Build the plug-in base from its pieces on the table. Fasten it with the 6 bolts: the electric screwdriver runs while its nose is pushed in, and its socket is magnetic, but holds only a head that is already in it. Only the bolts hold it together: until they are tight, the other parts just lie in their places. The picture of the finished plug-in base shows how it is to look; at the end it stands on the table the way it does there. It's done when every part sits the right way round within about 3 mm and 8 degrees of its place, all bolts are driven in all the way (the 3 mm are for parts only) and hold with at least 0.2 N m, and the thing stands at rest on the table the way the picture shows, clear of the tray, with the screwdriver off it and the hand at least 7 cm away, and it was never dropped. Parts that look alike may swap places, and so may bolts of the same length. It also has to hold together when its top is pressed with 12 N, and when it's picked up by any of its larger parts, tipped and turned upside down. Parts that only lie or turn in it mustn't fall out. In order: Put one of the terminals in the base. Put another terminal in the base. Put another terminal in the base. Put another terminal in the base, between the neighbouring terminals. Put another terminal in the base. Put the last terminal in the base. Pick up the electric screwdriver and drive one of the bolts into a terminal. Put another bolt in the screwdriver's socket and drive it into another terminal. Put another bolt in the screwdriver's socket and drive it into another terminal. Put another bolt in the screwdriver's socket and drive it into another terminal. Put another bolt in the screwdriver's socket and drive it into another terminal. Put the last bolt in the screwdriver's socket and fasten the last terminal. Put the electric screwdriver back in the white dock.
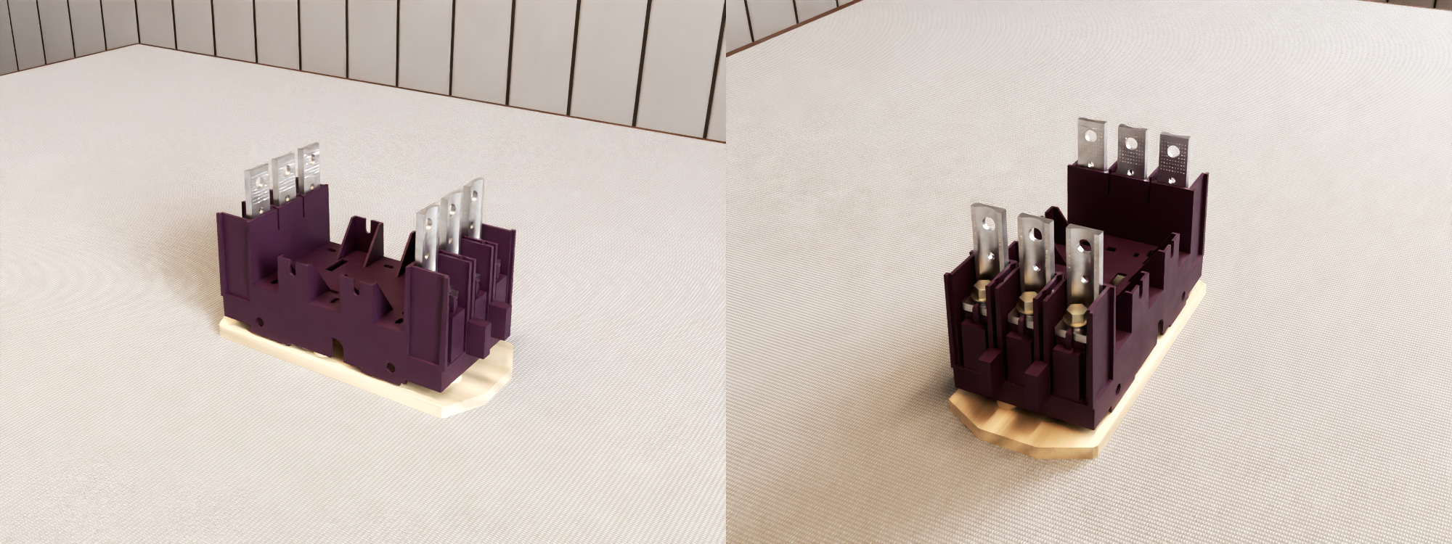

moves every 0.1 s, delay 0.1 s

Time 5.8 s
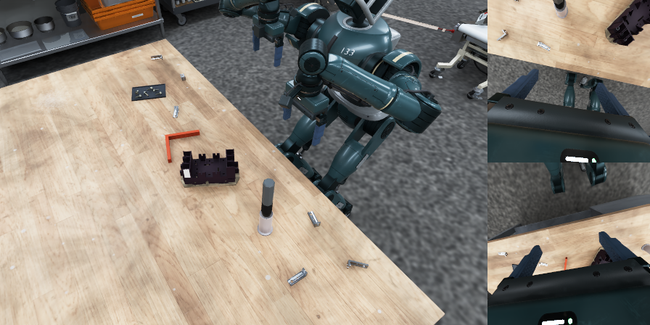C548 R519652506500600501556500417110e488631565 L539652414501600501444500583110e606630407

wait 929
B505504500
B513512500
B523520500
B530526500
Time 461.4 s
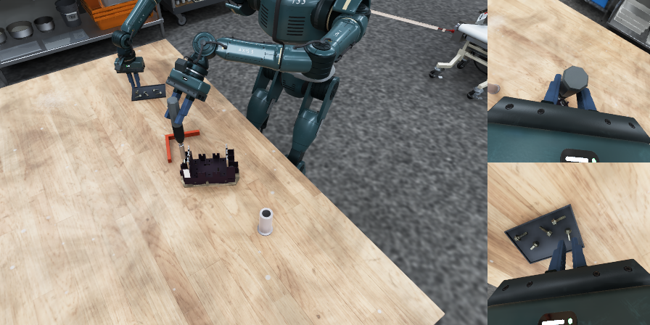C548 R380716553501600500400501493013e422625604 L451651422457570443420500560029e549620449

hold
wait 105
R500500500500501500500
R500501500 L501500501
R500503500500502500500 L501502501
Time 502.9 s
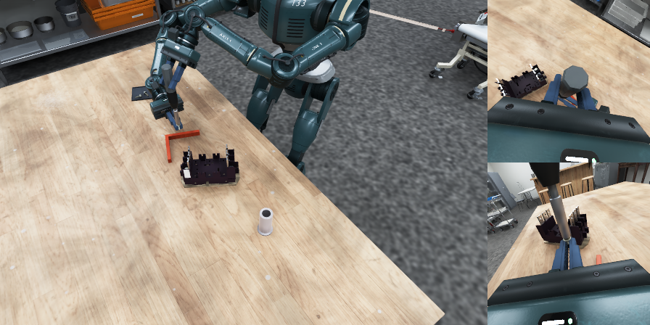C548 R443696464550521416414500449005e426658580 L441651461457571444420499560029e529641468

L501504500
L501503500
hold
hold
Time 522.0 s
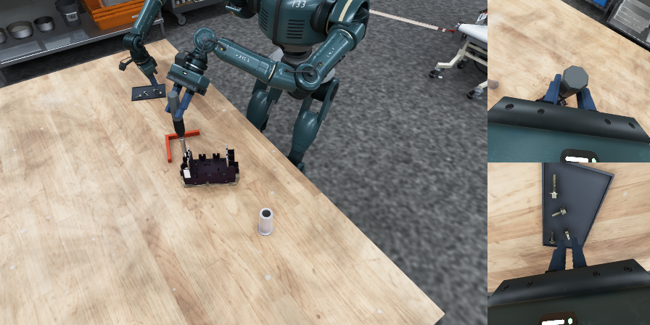C548 R401716556517598512442500581013e423627608 L450651428458570443420500560029e543641454

hold
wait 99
R500501500 L500500501
R500503500 L499502501
R501506500 L499505501
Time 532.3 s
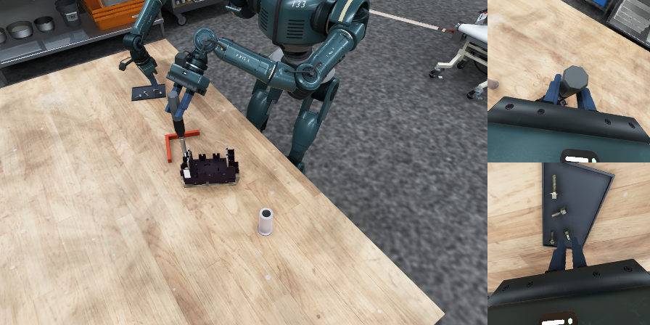C548 R401716556517598512441500581013e423627608 L450652429458570443420500560029e543641454

R501508501 L500509501
R501509501 L501512501
R501510501 L501514500
R502509501 L501513500
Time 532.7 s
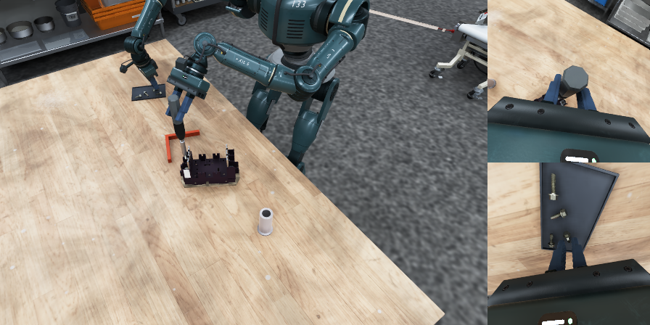C548 R401719556517598512441500581013e423628607 L450656429457570443420500560029e544643455

R502506501 L501511500
R501503501 L501507500
R501502501 L501505500
L500504500
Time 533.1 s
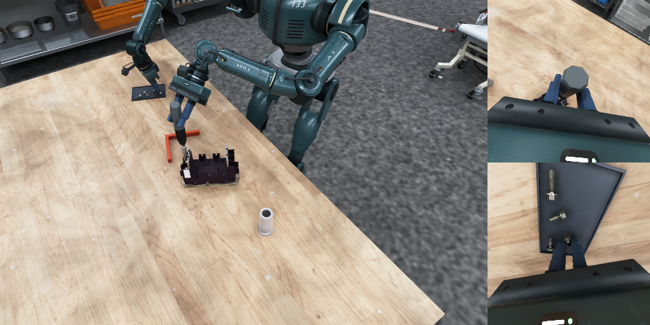C548 R402722556517598512441500581013e422629606 L450660429457570443420500560029e545646455

L500505500
L500505500
R500500499500500500487
hold
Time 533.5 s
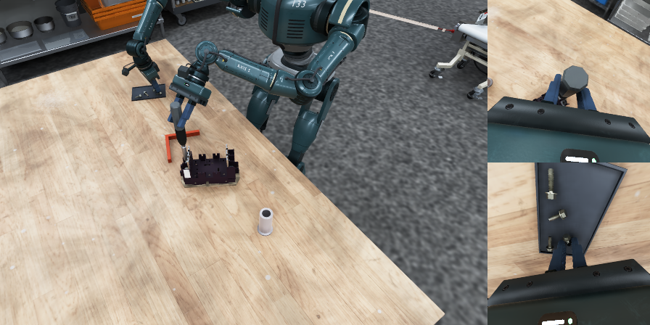C548 R402723557517598512441500581013e422629606 L450661429457570443420500560029e545647455

hold
hold
hold
hold
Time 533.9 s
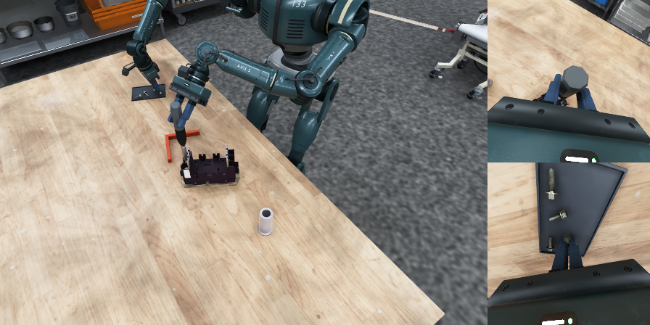C548 R402723556517598512441500581005e422629606 L450661429457570442420500560029e545647455

hold
hold
hold
hold
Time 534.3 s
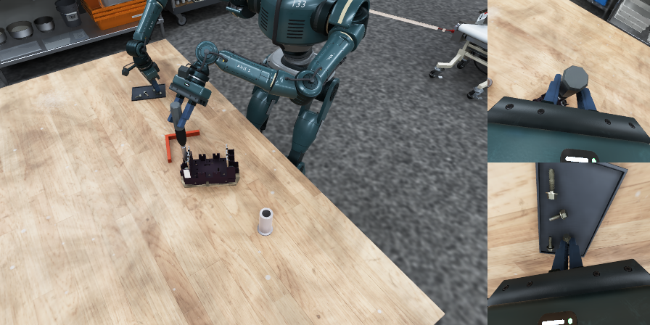C548 R402723556517598512441500581005e422629606 L450661429457569442420500560029e545647455

hold
hold
hold
hold
